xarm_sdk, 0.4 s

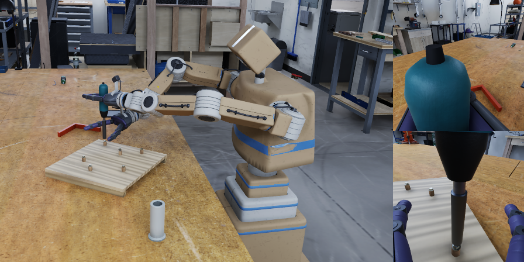R 690 -17 847, 80 56 -21, 57 -82 0, 126, tips 0 -75 146, 0 74 147. L 703 -85 980, 67 -74 -7, -74 -68 1, 0, tips 0 -23 143, 0 -30 157. Base. Camera 707 1523 1440, -24 -91 -35, -97 23 5
right.set_servo_cartesian([689.7, -17.1, 847.5, -179.8, -77.9, 34.8])
right.set_gripper_position(850)
right.move_thumb(0.0, -74.5, 146.1)
right.move_index(0.0, 73.9, 146.7)
left.set_servo_cartesian([702.9, -84.7, 979.9, 170.9, -85.8, -38.5])
left.set_gripper_position(0)
left.move_thumb(0.0, -22.8, 143.2)
left.move_index(0.0, -30.0, 157.4)
base.move(0.0, 0.0, 0.0)

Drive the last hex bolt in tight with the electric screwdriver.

right.set_servo_cartesian([689.8, -17.3, 847.3, -179.7, -77.9, 34.8])
right.move_thumb(0.0, -73.8, 146.1)
right.move_index(0.0, 74.4, 146.8)
left.set_servo_cartesian([702.3, -85.4, 1006.0, 172.7, -85.4, -40.2])
left.move_thumb(5.0, -56.9, 110.2)
left.move_index(-5.0, 27.0, 138.4)
